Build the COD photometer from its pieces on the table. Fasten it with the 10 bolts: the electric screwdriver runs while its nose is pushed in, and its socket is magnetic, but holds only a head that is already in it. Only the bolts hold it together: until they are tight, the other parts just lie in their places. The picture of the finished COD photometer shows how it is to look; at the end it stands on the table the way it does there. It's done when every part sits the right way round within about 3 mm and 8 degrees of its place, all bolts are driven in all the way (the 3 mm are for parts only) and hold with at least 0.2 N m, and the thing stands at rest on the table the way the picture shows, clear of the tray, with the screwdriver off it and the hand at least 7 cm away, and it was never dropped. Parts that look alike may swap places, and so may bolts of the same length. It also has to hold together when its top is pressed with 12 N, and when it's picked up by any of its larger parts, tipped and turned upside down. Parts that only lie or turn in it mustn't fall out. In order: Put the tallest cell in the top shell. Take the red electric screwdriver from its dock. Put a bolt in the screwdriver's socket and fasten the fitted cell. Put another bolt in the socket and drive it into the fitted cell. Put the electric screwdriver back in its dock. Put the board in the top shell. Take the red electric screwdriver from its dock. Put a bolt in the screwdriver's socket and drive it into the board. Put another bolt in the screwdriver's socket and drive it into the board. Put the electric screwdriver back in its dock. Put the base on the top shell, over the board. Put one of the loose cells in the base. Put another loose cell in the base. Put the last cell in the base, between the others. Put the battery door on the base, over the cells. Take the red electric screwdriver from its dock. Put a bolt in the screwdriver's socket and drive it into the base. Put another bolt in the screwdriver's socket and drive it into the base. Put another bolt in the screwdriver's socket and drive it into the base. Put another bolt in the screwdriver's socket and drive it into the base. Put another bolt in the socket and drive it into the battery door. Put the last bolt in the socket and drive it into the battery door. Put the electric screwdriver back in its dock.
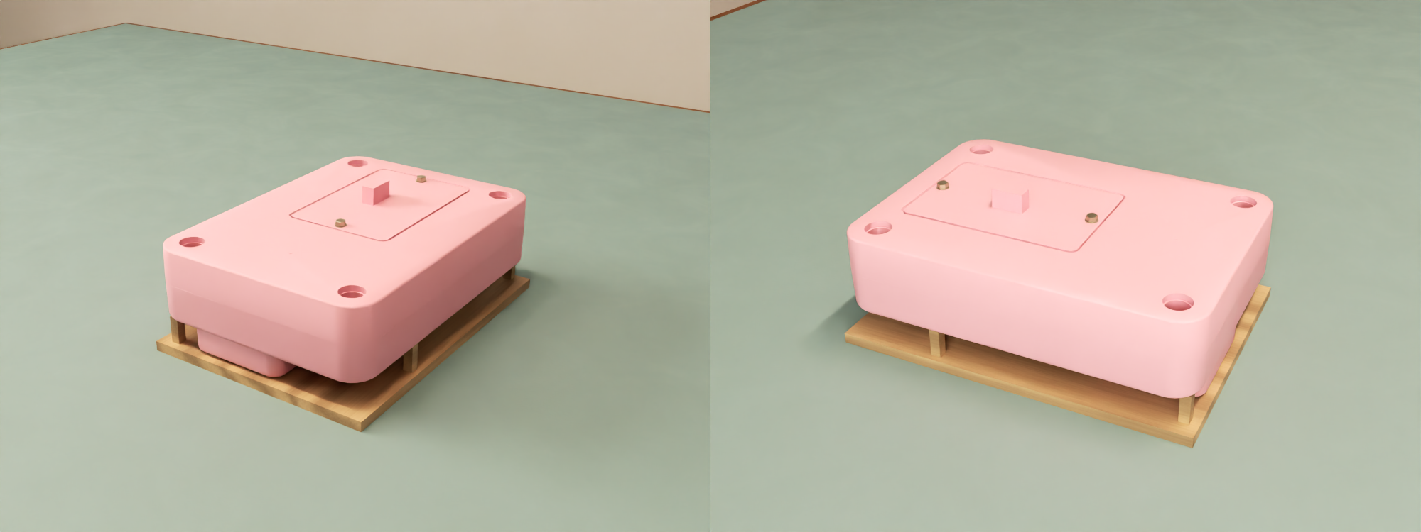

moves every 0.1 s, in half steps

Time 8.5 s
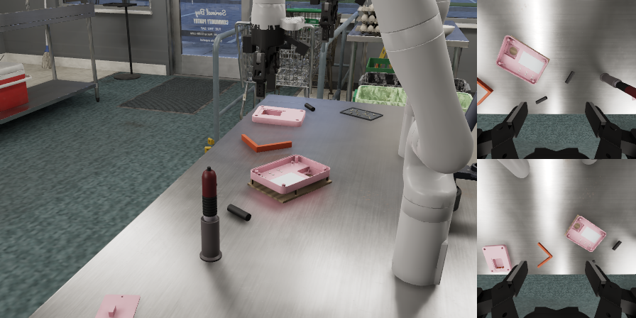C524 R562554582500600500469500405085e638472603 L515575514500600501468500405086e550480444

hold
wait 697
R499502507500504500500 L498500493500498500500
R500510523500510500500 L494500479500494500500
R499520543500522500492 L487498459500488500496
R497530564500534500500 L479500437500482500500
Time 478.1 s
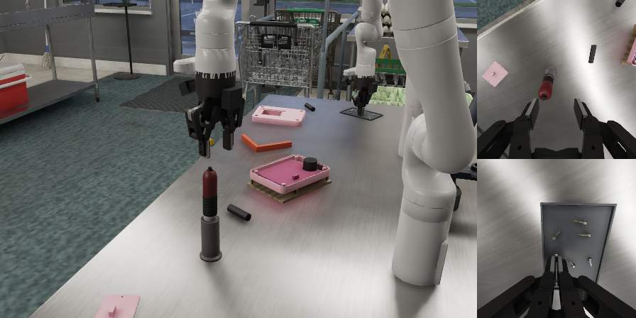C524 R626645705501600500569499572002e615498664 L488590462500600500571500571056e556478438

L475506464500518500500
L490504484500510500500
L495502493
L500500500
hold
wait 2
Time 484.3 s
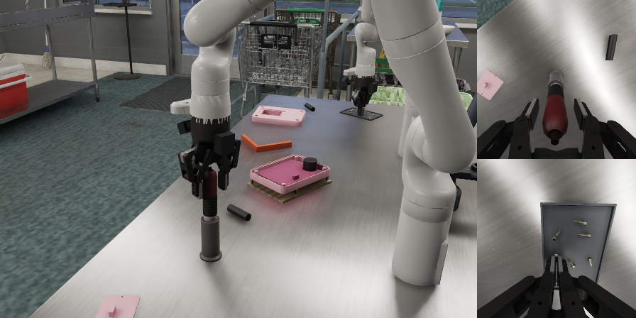C524 R626645705501600500569499572002e615498664 L486609458498600499575502566056e546482435

L498500499500500500460
L500500500500500500460
L500500500500500500460
L500500500500500500490
L500500500500500500490
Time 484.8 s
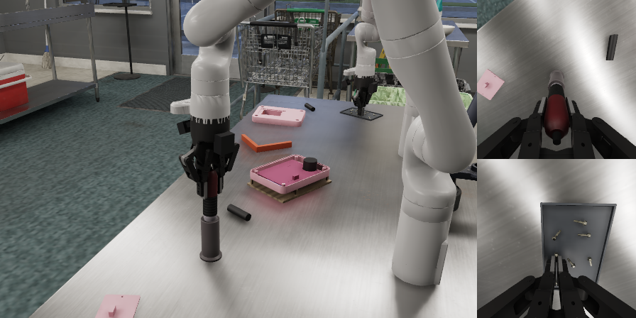C524 R626645705501600500569499572002e615498664 L486609458498600499575502566030e546483435

L500500500500500500490
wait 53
R500496500 L500496500
R498480499 L500480500
R493466497499498502500 L500458500
R474466484495488503500 L500434500
R454478468489476504500 L500424500
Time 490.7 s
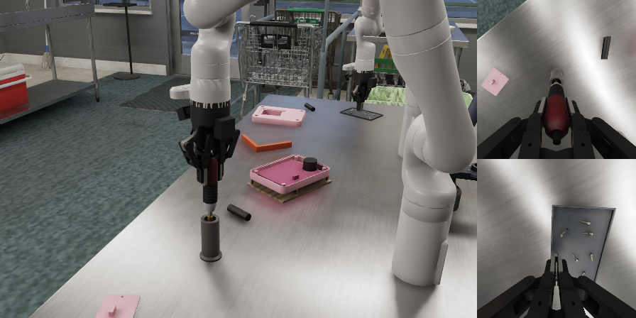C524 R622639702499600497565503576002e615495660 L486600458498600499575502566030e550481435

R431486452485464506500 L500418500
R418490442482458509500 L500420500
R412494434482454513500e488500493 L499420502
R414494431482454516500 L502426507
R417492428481454518500 L511440524504500498500
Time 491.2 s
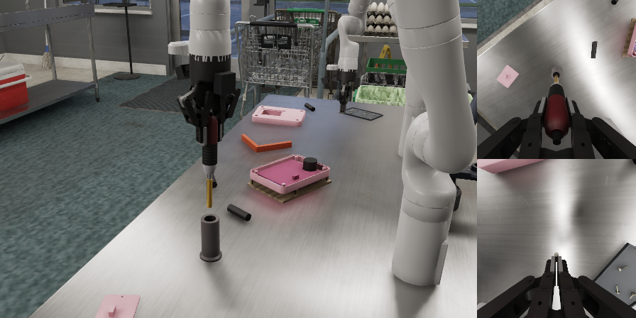C524 R601637686493598481530520593002e612494657 L486579459498600500575502566030e559477436

R420492427482454519500 L524460547505500497500
R424494426481454521500 L537484571508500496500
R428494421481454523500 L546500589511500496500
R430492418483456525500 L551504596511500496500
R433490415484456526500 L553504594511500496500
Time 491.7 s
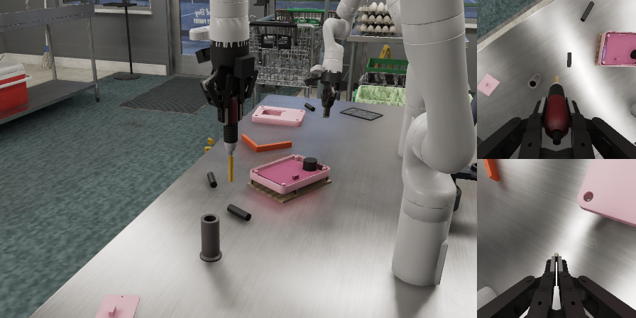C524 R581635665487592462484536592002e612495658 L497577480501600508575494566030e563476440

R438492411485456529500 L554504592511500496500
R443490408485458531500e503510515 L551504593514500496500
R447492406485460531500 L553502594514500496500
R450492403486460533500 L553504594512500494500
R454492401487460536500 L553504594511502496500e494502508
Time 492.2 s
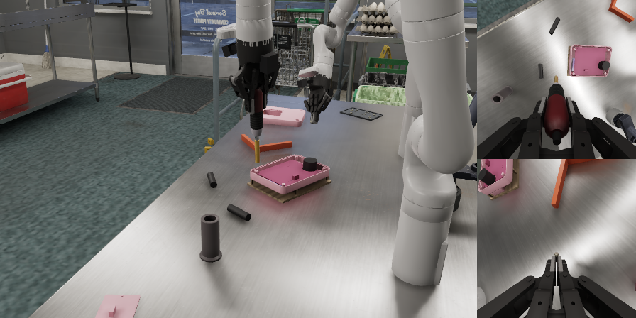C524 R566633640481582445441535573002e612497662 L511578504505598518574484565030e565475443

R458490399488462537500 L551504593513502497500
R462490400488464537500 L551504593514500496500
R466490398488466537500 L551504593512500494500
R472492398489468540500 L551504596512500494500
R474492399489470540500 L550504597513500497500
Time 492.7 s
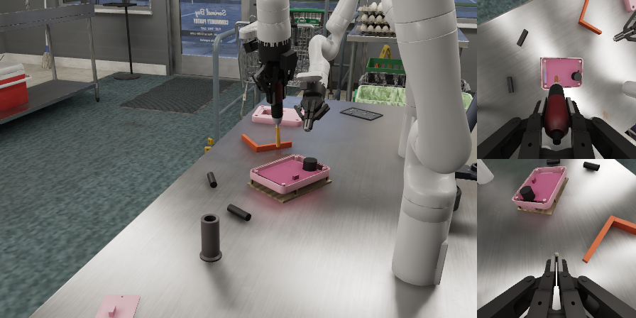C524 R557631616477570432414518548002e613505671 L523580527509596527574475563030e562476447

R478494410491476537500 L549504596513500497500
R481494425493480531500 L550504594513500497500
R487496446495486522500e495536529 L550504594514500496500
R492498468497492513500 L553504594514500496500
L551504593514500496500
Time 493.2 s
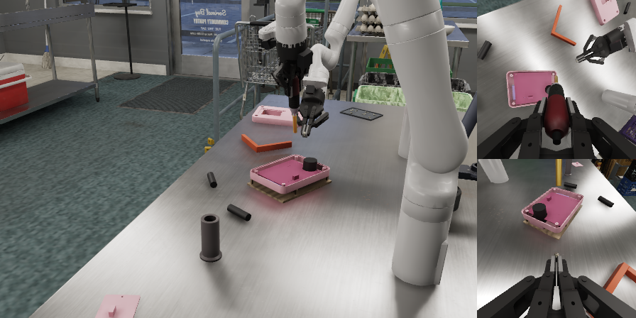C524 R553629598474560424405498532002e612514679 L538582554513592538573465559030e556478455

R500500497499500502500 L551504590511500496500
L543506581511500496500
L534510566510500498500
L519524544
L509534528
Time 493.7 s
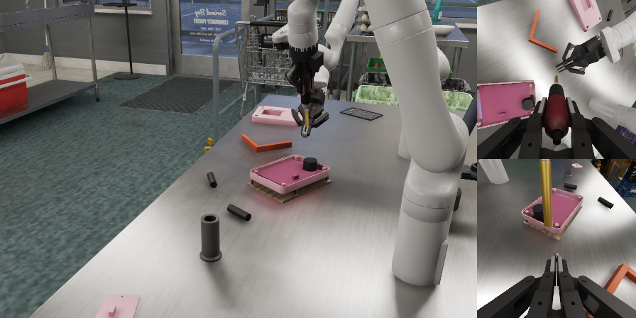C524 R553629598474560424405498532002e612515680 L547586571515589544572460557030e552482466

L502536517
L503524513
L501510506
hold
L498498499
hold
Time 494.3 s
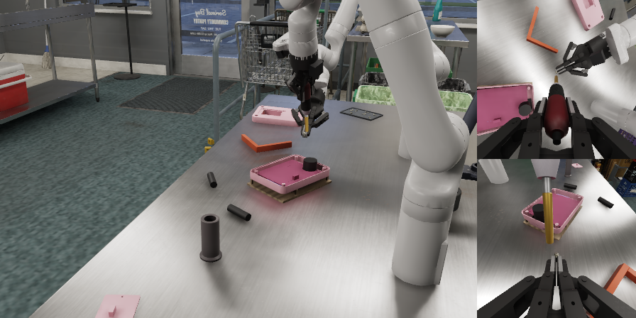C524 R553629598474560424405498532002e612515680 L548591573515589544572460557030e549483469

hold
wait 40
R501500498500500503500
R506496489502494510500
R509492482503490518500
R505492484505488522500
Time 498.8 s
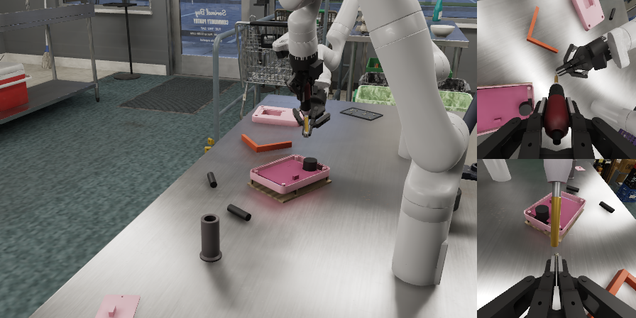C524 R554629597473559424405494529002e614516682 L548591573515589544572460557030e549483469

R500492490505490519500
R497490495506490518500
R498492496506492515500
R500492497502496510500
R498494496
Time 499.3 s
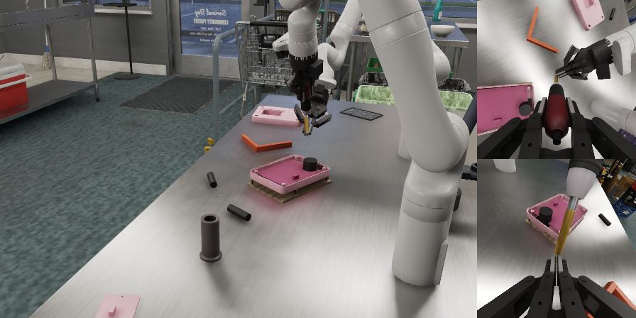C524 R554626594470558425405477520002e618518684 L548591573515589544572460557030e549483469

R496496499
R496496499 L500500500500496497500
R497498500 L500500500496472486500e522494510
R498498499500500497500 L502500501490446474500e549486522
R498498499498502496500 L502500501488432467500e564484529
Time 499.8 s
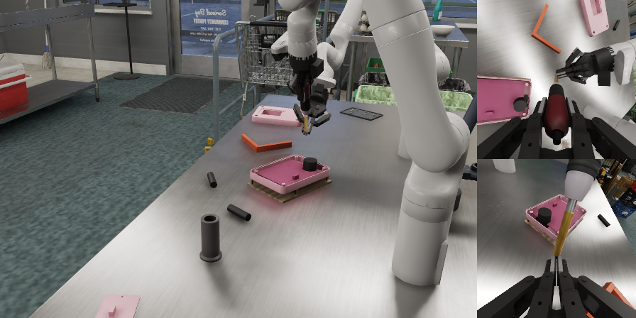C524 R553626594470558425405477520002e617517684 L548590573515588544561456566030e554482471

R498498499498502496500 L502500501488428464500e565488532
hold
R500500497498502496500 L503500500502512507500e493500497
R501500498497504495500 L503500500509556528500e454508481
R501500498498504493500 L500502500512572533500e432516473
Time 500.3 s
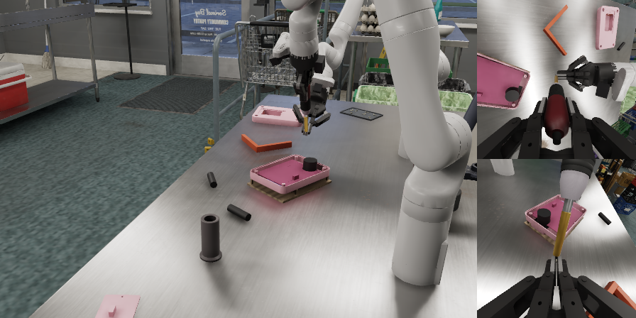C524 R553626594471558424404481523001e616517683 L548590573514589544543455578030e558481473

R503500500496504492500 L500500500514576534500e427520472
R500498500496504492500 L500500500512572533500e426524474
R501498498496506492500 L499500502512566530500e431526477
R501498498498506490500 L497500500510562529500
R503500500498506490500 L499500502511562527500
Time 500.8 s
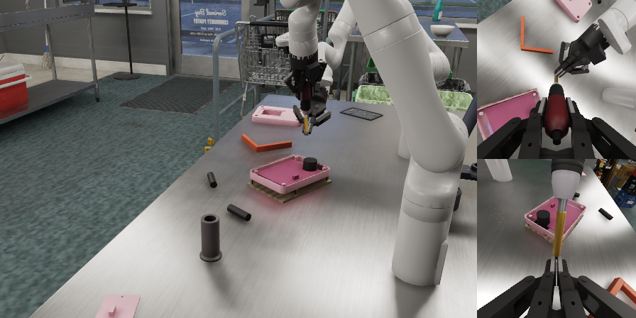C524 R553626594472559424404489528002e615515681 L548590573514589544591470530030e543486467

R503500500496504492500 L500500500513562528500
R501500498496504492500 L500500500512562530500
R501500498498504493500 L499498502508544522500
R501498498498502496500 L499498502503514505500
R501498498498502496500 L500500500499488492500e496502499
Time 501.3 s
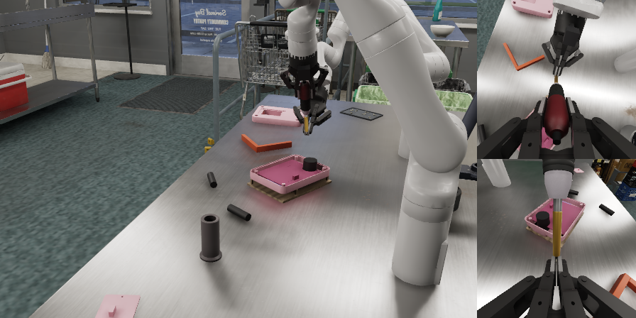C524 R554626594473559424405496531001e614514680 L547591573515589544599489489030e537489466

L502500501497474487500
R498500499500500500500 L502500501498476490500
hold
hold
R501498498 L500500500501500498500
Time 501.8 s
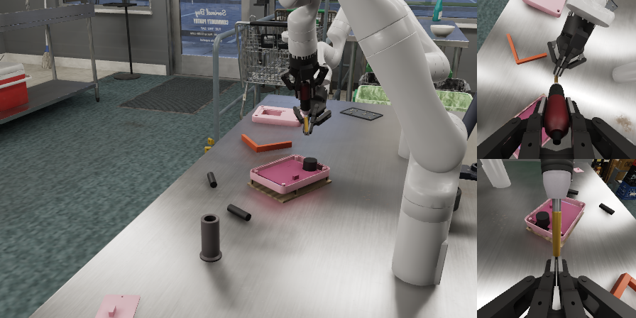C524 R554626594473559424405497531002e613514679 L547590573514589544598483503030e539488466

hold
hold
hold
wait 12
R500500500500500500514
R500500500500500500504
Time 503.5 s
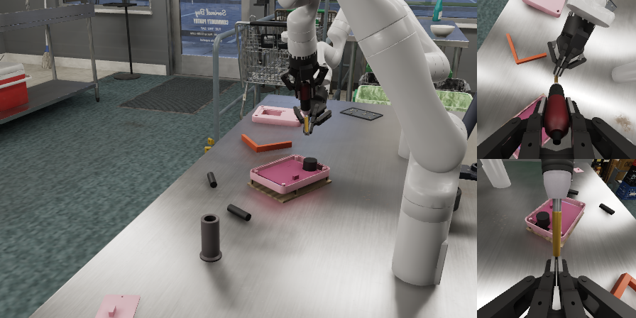C524 R554626594473559424405497532002e614514679 L547590573515589544598482503030e538488466

hold
hold
hold
hold
hold
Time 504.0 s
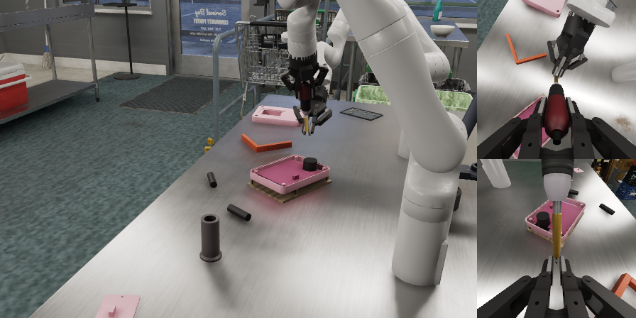C524 R554626594473559424405497531010e614514679 L548591573515589544598482503030e538488466

hold
hold
hold
hold
hold
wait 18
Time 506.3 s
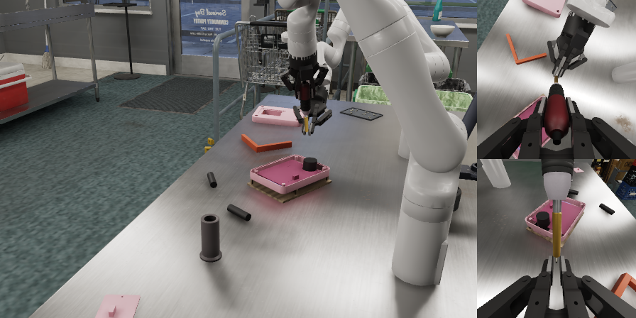C524 R554626594473559424405497532010e614514679 L547591573515589544598482503030e538488466

hold
hold
hold
hold
hold
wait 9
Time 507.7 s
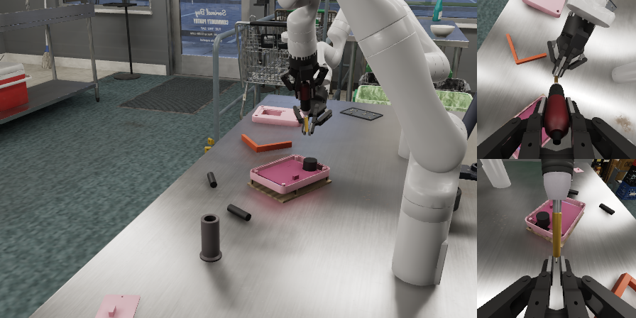C524 R554626594473559424405497532010e614514679 L547591573515589544598482503030e538488466

hold
hold
hold
hold
hold
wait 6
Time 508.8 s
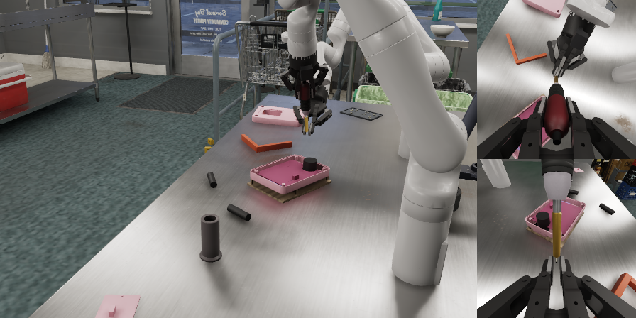C524 R554626594473559424405497532010e614514679 L547591573515589544598482503030e538488466

hold
hold
hold
hold
hold
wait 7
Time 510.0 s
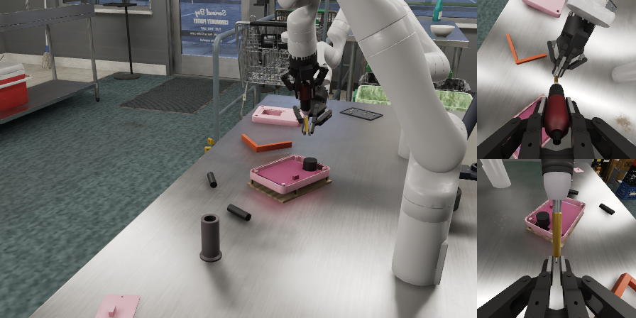C524 R554626594473559424405497532010e614514679 L547591573515589544598482503030e538488466

hold
hold
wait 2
R502496504 L498494499
R506488515 L496482492
R509482530e521472484 L491474485499500502500
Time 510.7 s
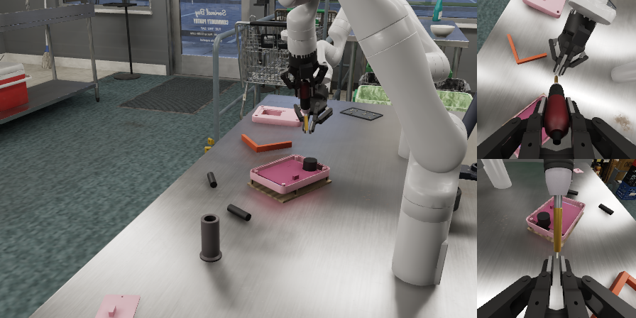C524 R555624595473559424405498532010e615512679 L547589572515589544598482503030e539488465

R512482543503498500500 L482478478496500502500
R513488557507498501500 L467488468487500503500
R516498572513496500500 L444498458479500506500
R516508588517494501500 L432502450472500509500
R519512595521492499500 L424508444470500509500
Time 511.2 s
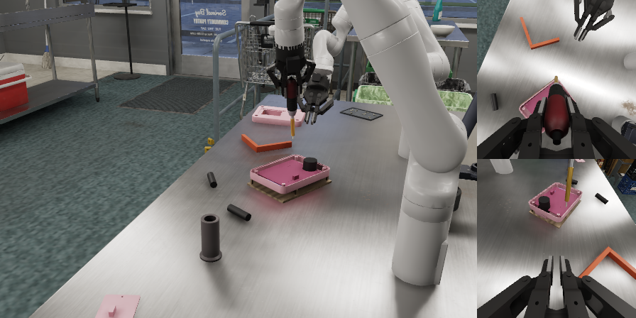C524 R558622611474565428404494529010e622504673 L537587563511594531599487505030e540487464

R521512602521492499500 L420508440468500510500
R524512601521492499500 L418508439467500512500
R527514604523492498500 L424508444468500510500e481520533
R529514598523490498500 L437508454474500510500
R532514600524490499500e505486484 L455514466481500508500
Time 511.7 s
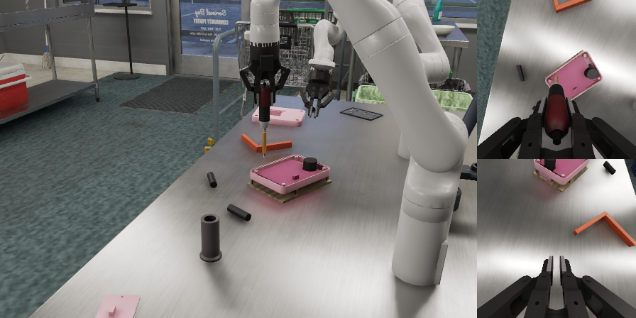C524 R565625638479578441403490520010e626499669 L517589548503600505600497507030e536491471

R536514599524490499500 L477524484
R537512597523490498500 L494538495
R541514595524492496500 L498536499497500500500
R544514592524490496500 L500522500
R548514590524490496500 L502510501
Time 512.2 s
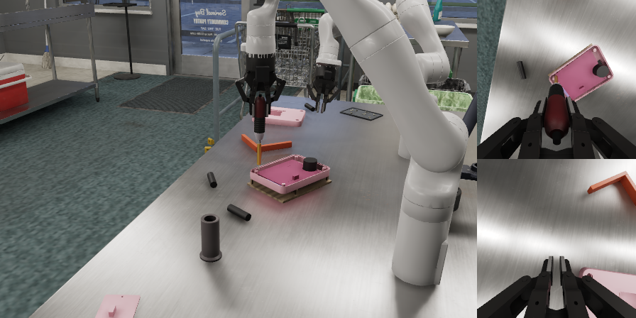C524 R577629665486590458401488509010e629497668 L514596546501600500600499507030e534493474

R552512588521490496500
R556512586521490496500 L500498500
R559512586522490495500
R561512583522490495500
R566510581522490495500
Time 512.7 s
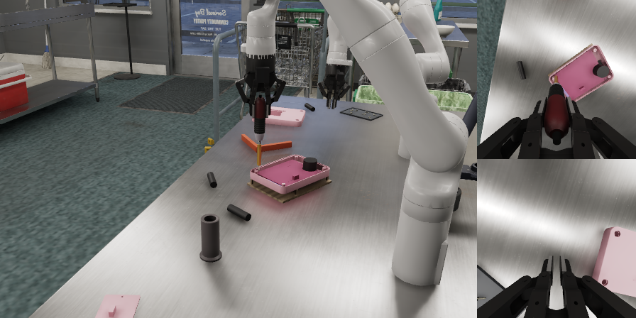C524 R592632688492596475400491498010e634497668 L514596546501600500600499507030e534493474

R568510578522490495500e512494494
R568510578522490495500
R571510575521490494500
R569508571521490494500
R561508562518492494500
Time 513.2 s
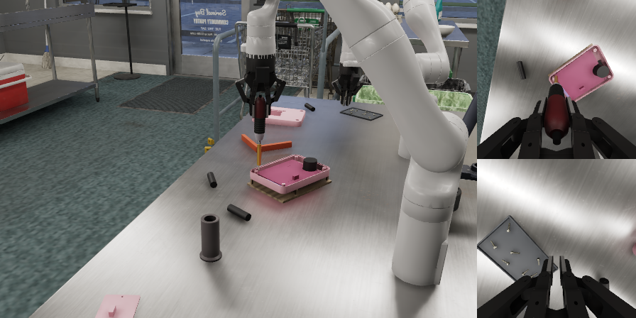C524 R610635708498600493401497488010e639496668 L514596546501600501600499507030e534493474

R548506549514492496500
R535504533511494496500e520502504
R522504520
hold
hold
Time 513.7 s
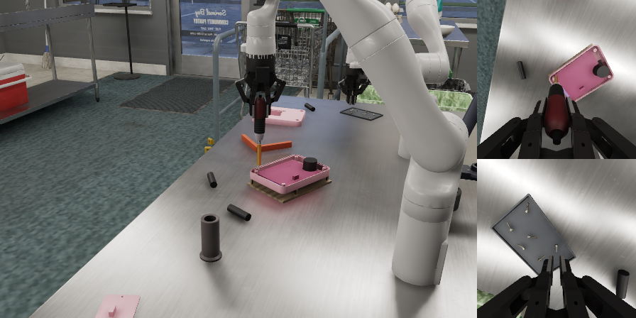C524 R617636714500600499401500484010e643497669 L514596546501600500600499507030e534493474

hold
hold
hold
hold
hold
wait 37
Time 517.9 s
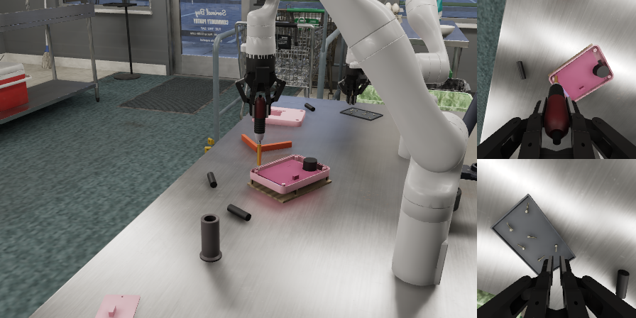C524 R617636714500600499401500484010e642497669 L514596546501600500600499507030e534493474

hold
hold
hold
hold
hold
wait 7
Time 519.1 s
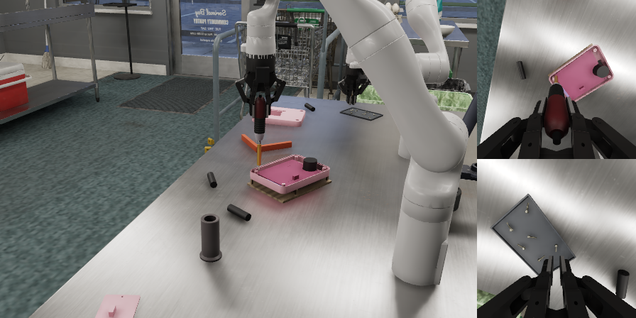C524 R617636714500600499401500484010e642497669 L514596546501600500600499507030e534493474

hold
hold
hold
hold
hold
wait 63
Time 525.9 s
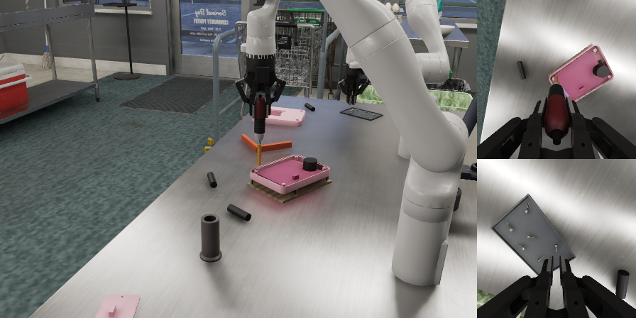C524 R617636714500600499401500484010e642497669 L514596546501600500600499507030e534493474

hold
hold
hold
hold
hold
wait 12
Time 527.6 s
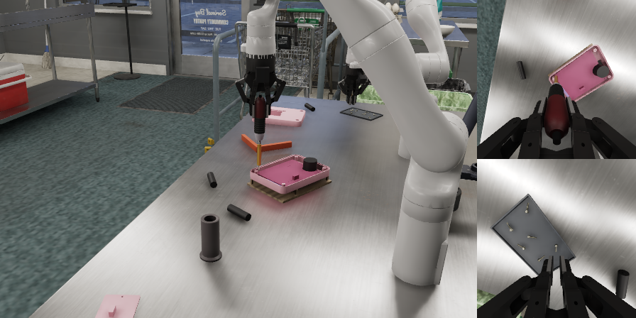C524 R617636714500600499401500484010e642497669 L514596546501600500600499507030e534493474

hold
hold
hold
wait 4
R500506500502502501500 L500500500
R500518503502504501500 L503504500
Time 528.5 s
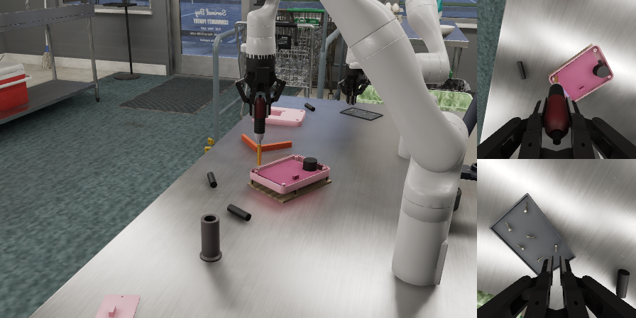C524 R617636714500600499401500485010e642497669 L514596546501600501600499507030e534493474

R502530501500506500500 L503506500
R500536500500508500500 L501506498
R499530502 L498504499
R502522501
R502512501
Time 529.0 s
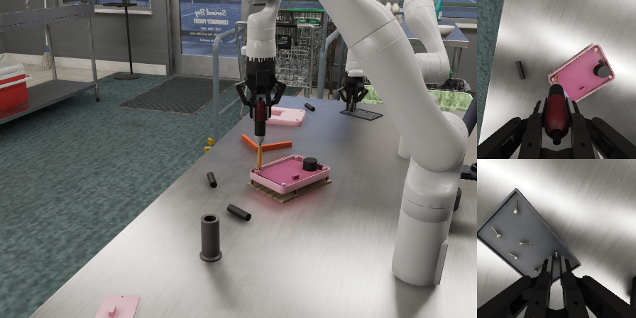C524 R617644715500600499401500489010e641501673 L514598546501600500600499507030e533494474

R500510500
R500508500
hold
hold
R500500500500502500495
R500500500500502500495
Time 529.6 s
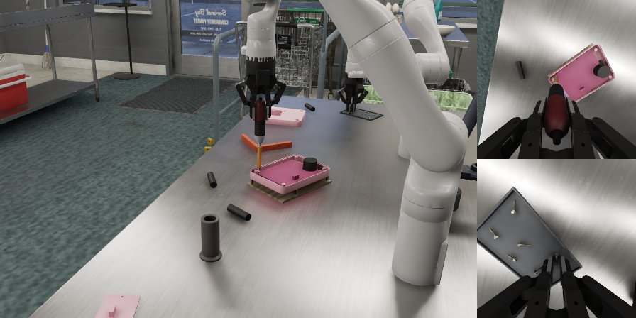C524 R617645715500600499400500490004e641501674 L514598546501600500600499507030e533494474

R500502500500500500490
hold
hold
hold
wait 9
L500500500
